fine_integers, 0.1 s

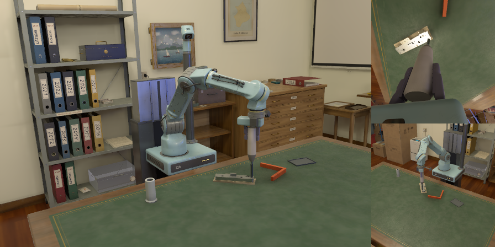R 656 78 214, -1 1 -100, 86 51 0, 37. Base. Camera 1635 -831 608, -84 49 -24, 51 86 -4
65567,7761,21359,-15569,-27174,-19,3731,0,0,0

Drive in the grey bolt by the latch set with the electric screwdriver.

65487,7827,21395,-15565,-27194,-51,2716,-1,13,0
